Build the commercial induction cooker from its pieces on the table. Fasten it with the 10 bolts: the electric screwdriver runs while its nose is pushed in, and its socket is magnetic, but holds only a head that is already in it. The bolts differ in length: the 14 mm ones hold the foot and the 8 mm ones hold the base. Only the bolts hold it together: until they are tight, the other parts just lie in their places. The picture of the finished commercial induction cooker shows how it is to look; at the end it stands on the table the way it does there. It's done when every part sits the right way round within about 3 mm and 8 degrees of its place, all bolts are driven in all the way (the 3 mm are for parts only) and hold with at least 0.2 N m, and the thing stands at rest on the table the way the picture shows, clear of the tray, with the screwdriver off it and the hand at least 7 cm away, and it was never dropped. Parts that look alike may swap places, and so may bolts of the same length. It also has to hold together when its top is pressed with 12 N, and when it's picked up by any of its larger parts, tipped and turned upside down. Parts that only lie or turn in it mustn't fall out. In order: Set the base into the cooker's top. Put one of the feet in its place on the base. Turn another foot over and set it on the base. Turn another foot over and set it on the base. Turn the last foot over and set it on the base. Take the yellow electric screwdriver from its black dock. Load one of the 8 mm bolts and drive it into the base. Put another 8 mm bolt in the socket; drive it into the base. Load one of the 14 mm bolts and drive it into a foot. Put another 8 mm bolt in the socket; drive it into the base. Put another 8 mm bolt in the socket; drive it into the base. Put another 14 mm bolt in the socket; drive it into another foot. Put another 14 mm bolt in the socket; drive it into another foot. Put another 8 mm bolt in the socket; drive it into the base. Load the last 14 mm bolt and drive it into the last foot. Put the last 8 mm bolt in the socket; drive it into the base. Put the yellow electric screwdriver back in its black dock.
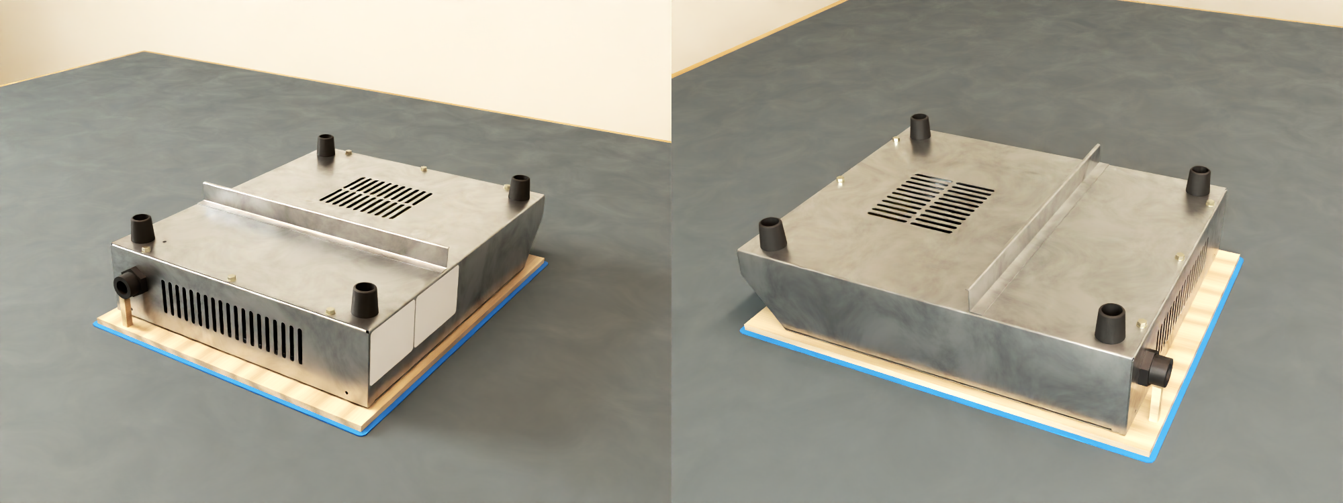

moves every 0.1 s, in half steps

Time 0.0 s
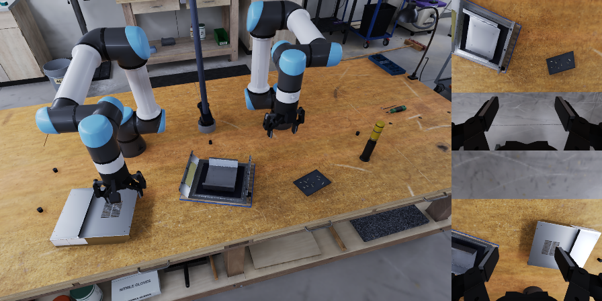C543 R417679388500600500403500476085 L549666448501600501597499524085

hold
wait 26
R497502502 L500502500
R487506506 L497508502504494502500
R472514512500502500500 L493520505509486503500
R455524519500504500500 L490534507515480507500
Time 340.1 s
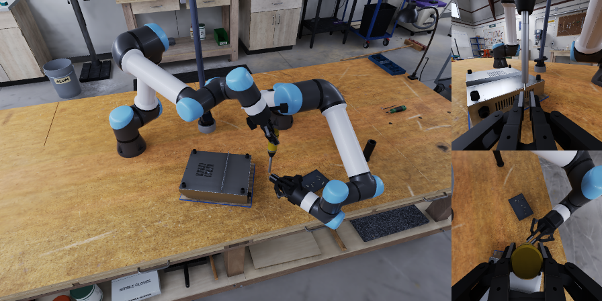C543 R543670449548588501504499400036 L547723445431501572572500569008

R467476498 L524508488489518491500
R444484497 L524508496482528485500
R423494495 L524508503476536483500
R409500493 L525508507473542482500
R402504493 L525508507469546483500
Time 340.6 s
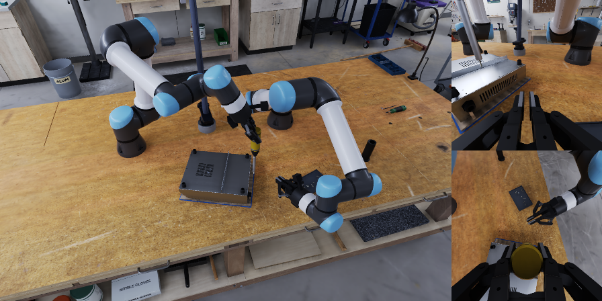C543 R524668448549587501504499400036 L554726445456525587589501545008

R402508493 L525508507467544484500
R402508493 L525506507466544487500
R401508494 L525508507464546491500
R399506495 L523506506463546492500
R399506495 L525506504462546495500
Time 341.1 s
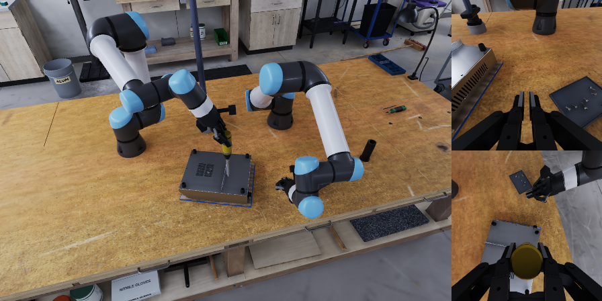C543 R496671447549587501504499400036 L560728447495555583600501505008

R398508493 L525506504463546499500
R398508491 L522506504462546502500
R398508491 L522506504463544504503
R399506492 L522506504463544506500
R399504492 L524506503464546511500
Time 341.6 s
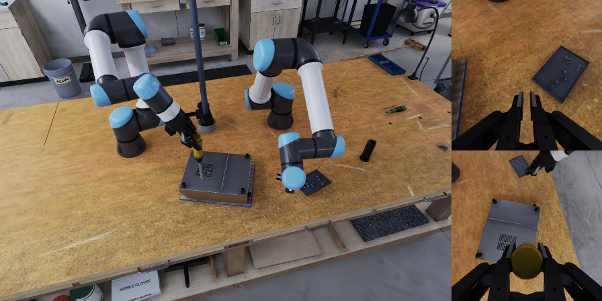C543 R469673445549587501504499400036 L567730447520579558594502465011

R406506495 L524504503463546514500
R419510496 L522504504464544515500
R441510495 L521504505467544518500
R463510496 L521506505470546521500
R483506497 L521506505473546524500
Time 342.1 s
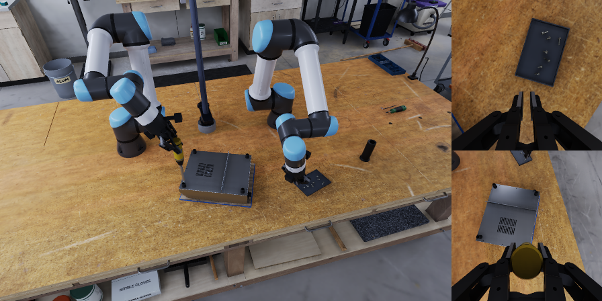C543 R452676444549587501504499400036 L573731448521595524571502430011

R494502499 L521506505474544526500
L521506505475544527500
L519506506479544529500
L519504506481544533500
L518504505484542533500
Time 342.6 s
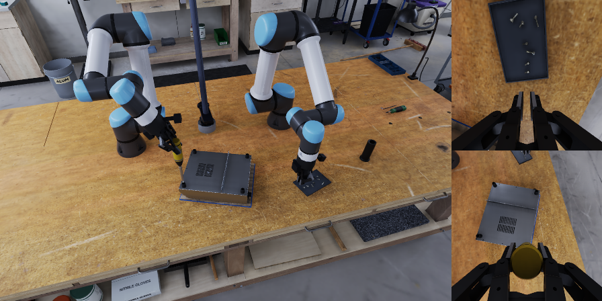C543 R452676444549587501504499400036 L578733449498600501537502407011

L518504505487542534500
L519504506491544536500
L517504507495542535500
L517506507498542536500
L519504509501544536500
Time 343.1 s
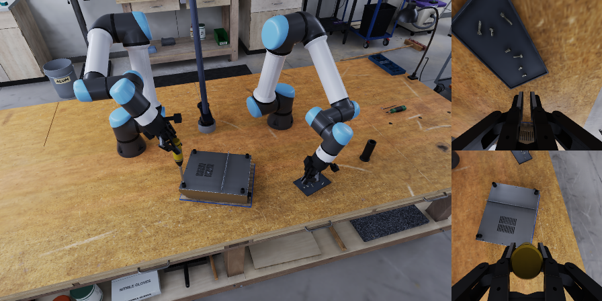C543 R452676444548587501504499400036 L583734451466594503496502400011

L519504509502542535500
L520502508505542535500
L519504509510542535500
L516508509512538531500
L515512507511534526500
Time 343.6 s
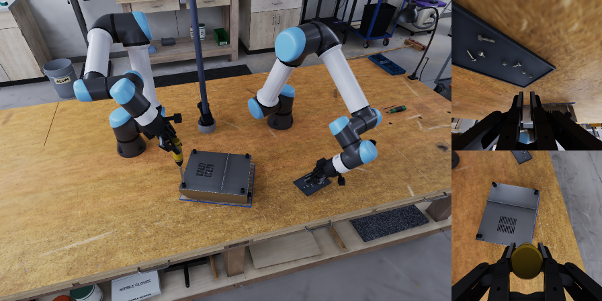C543 R452676444548587501504499400036 L587735453444579526459501409011

L511514505508524519500
L507514503505514511500
L501510502
L500506500
hold
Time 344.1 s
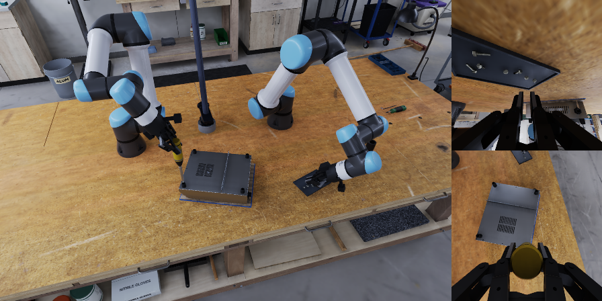C543 R452676444548587501504499400036 L589738454442574533451501413011

hold
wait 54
L500500500500498500500
L500500500500494500500
L500498500499486498500
L499498498499474498500
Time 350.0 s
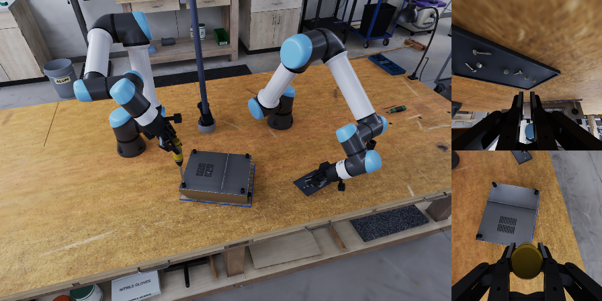C543 R452676444548587501504499400036 L588738454440574530456501410011

L499500498500460497500
L499500498499450496500
L498498497498444497500
L498498497498442497500
L499498498499442496500
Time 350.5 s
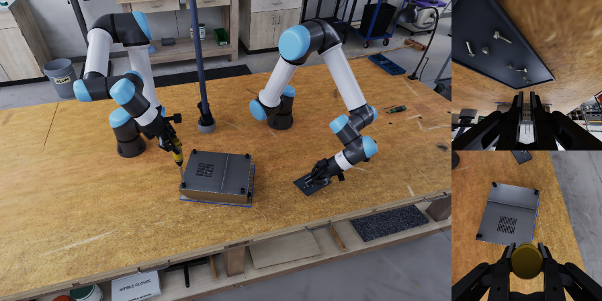C543 R452676444549587501504499400036 L588738453436577501500501400011

L499498498499442496500
L500498497499442496500
L499498498501442494500
L499498498501442494500
L500500500502442496500
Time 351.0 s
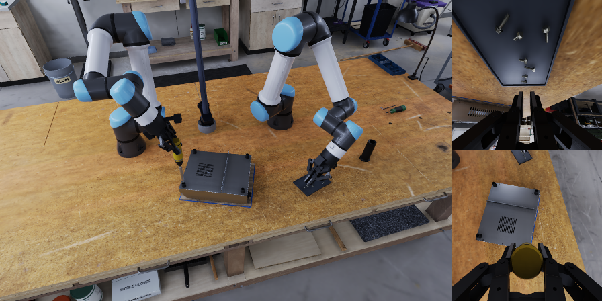C543 R452676444549587501504499400036 L588737453448580470551501414011

L502500499500440497500
L500500497500442497500
L499500498502442496500
L500500500502444496500
L501500502503442498500
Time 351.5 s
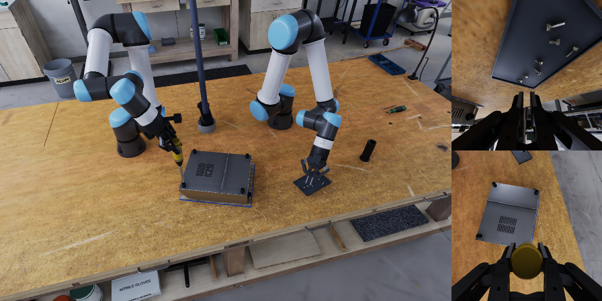C543 R452676444548587501504499400036 L588737452474582449589500454011

L500500500504442499500
L500500500503442498500
L503500500503442498500
L503500500503442500500
L500500500503442500500
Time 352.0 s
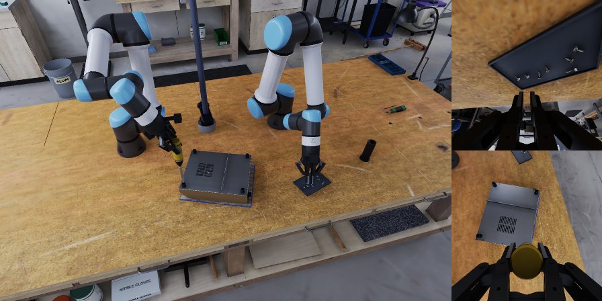C543 R452676444548588501504499400036 L589737453504584446600500507011

L500500500504444499500
L501500502504442499500
L502500503506442501500
L500500503504442502500
L500500503504446502500
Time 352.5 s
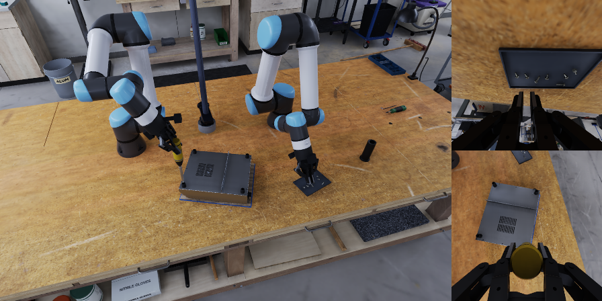C543 R452676444548588501504499400036 L589737453530586458582500558011

L500502503504452502500
L500504503503464500500
L500508503503478500500
L500506500502488499500
hold
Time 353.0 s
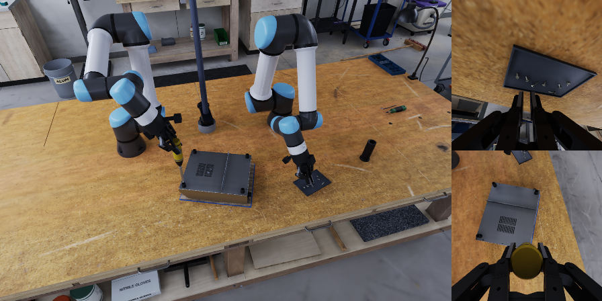C543 R452676444548587501504499400036 L589738454540586470562499579011

L500500500
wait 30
L500502500
hold
L500506500
L502510499
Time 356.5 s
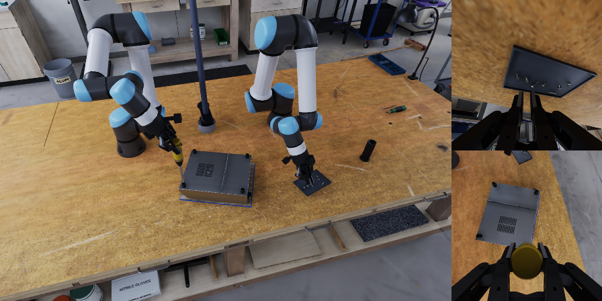C543 R452676444548587501504499400036 L589738454540586470561499579011

L500514497
L500516497
L502516499
L502512499
L500510500
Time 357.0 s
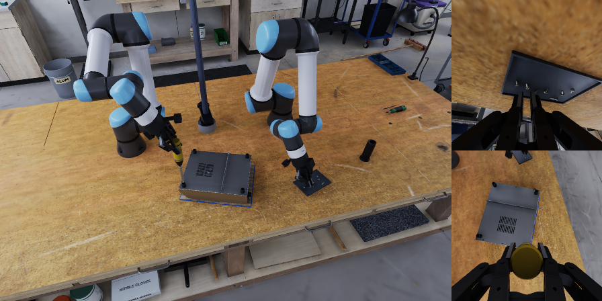C543 R452676444548587501504499400036 L589742453540586470561499579011

L500508500
L500508500
L500506500
L500506500
hold
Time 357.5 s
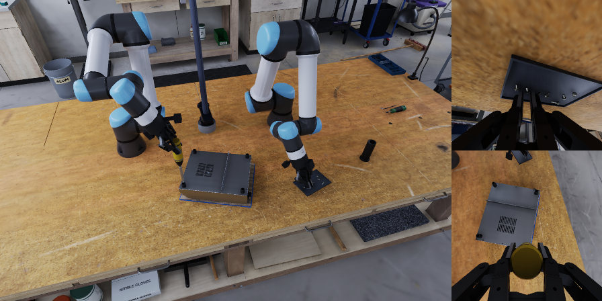C543 R452676444548587501504499400036 L589744453540586470561499579011

hold
hold
hold
L500500500500500500495
hold
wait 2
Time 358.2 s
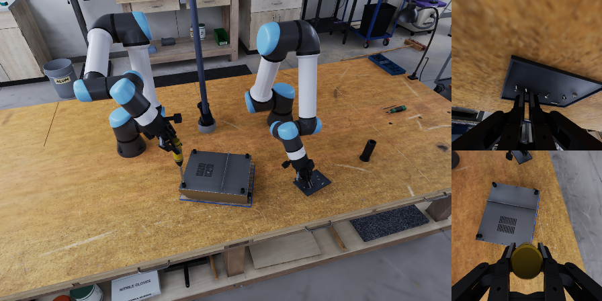C543 R452676444548587501504499400036 L589744453540586470561499579006

hold
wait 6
L501498502
L503496505
L505498507
L506502505
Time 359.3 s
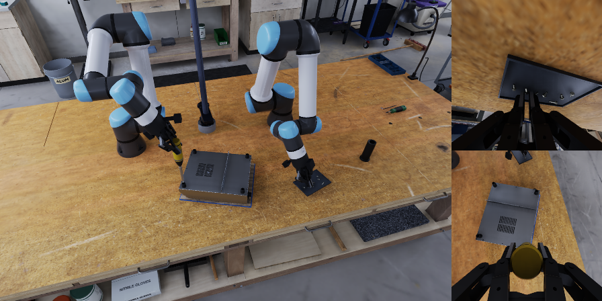C543 R452676444548587501504499400036 L590744454540586470562499579006

L505502504
hold
L500500500
L500500500500500500505
hold
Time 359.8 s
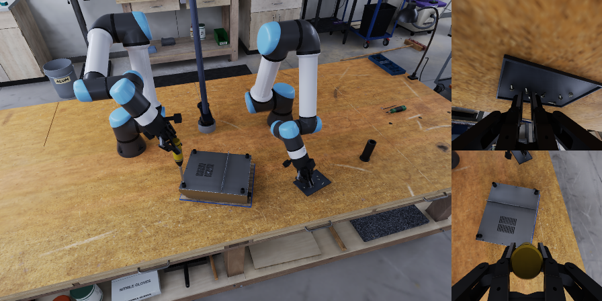C543 R452676444548587501504499400036 L591744454540586470562499579011

hold
hold
hold
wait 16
L500496500
L500490500
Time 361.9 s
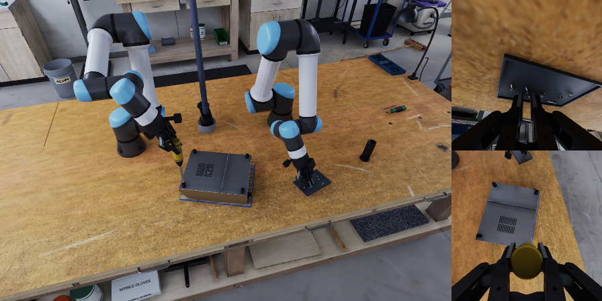C543 R452676444548587501504499400036 L591744454540586470562499579011

L500482500501504502500
L499478498501514502500
L499480498502524503500
L497486500505536504500
L497492500506546505500
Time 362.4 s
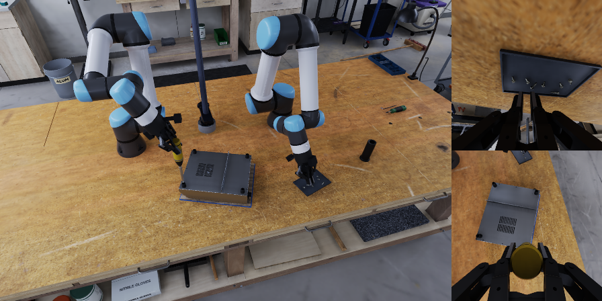C543 R452676444549587501504499400036 L590739454531588465577498563011

L497496500506552505500
L496498501508554504500
L496498501508556504500
L498500501508554504500
L498498501508554504500
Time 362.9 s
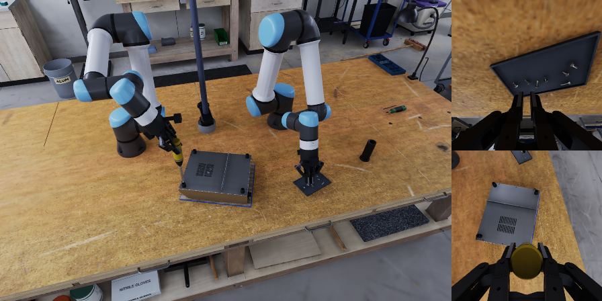C543 R452676444549587501504499400036 L589739454508592462598499517011

L496498501508554501503
L498498501510554500500
L500498503510554500494
L498496501509554499500
L497498502508554497500
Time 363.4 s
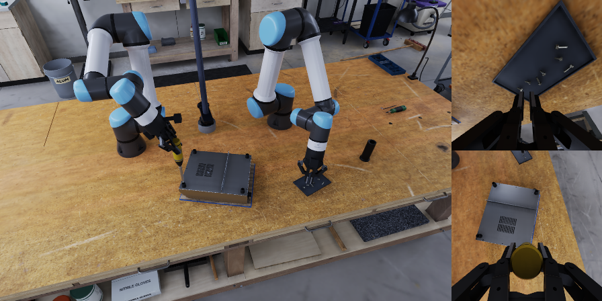C543 R452676444548587501504499400036 L588738455490595471594499466008

L497498502508554497500
L497498502508554497500
L498496501508554494500
L500498503508556494500
L500498503508556494500
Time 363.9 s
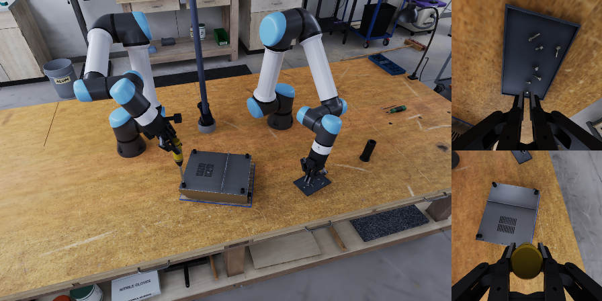C543 R452676444548587501504499400036 L588738455482597485565500424008

L500498503505554494500
L500498503504554492500
L500498503504554492500
L498498501503552493500
L500496500501554492500
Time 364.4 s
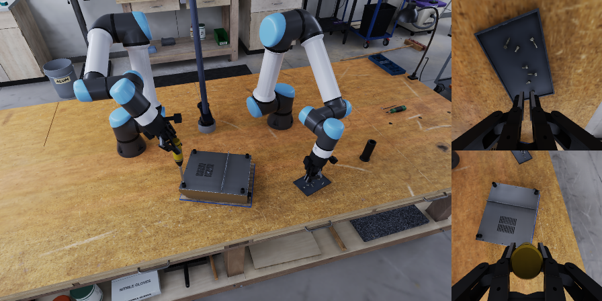C543 R452676444548587501504499400036 L588737456484599497519500402008

L501498502500554490500
L500498500500554490500
L498498501500552490500
L500500503499552491500
L500504503498546494500
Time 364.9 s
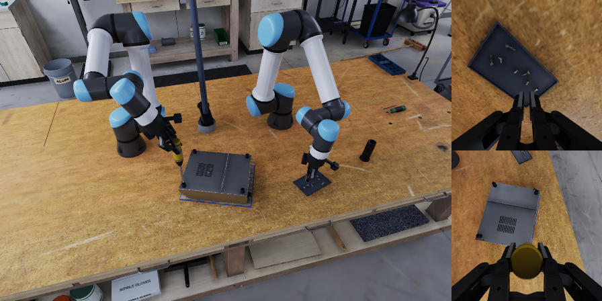C543 R452676444548587501504499400036 L588737456493600503469500405008

L500508500498538494500
L500510500499526496500
L498512501500514497500
L498508501499506498500
L500504500
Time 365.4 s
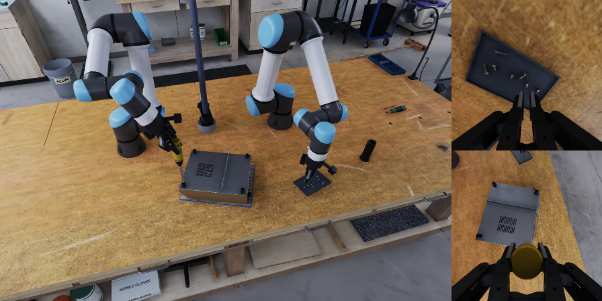C543 R452676444548587501504499400036 L587739457496600503453501412008

L502500499500500500500
L500500500
hold
hold
hold
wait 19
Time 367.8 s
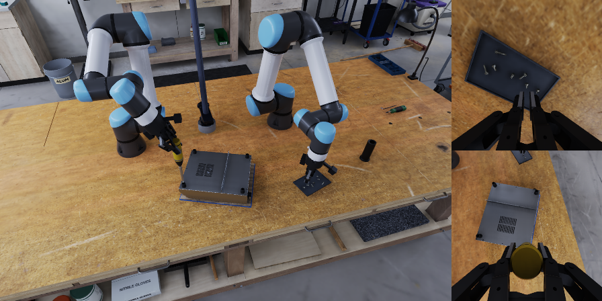C543 R452676444548587501504499400036 L587740456496600503453501412008

hold
hold
hold
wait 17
R500500500
R500502500 L500502500
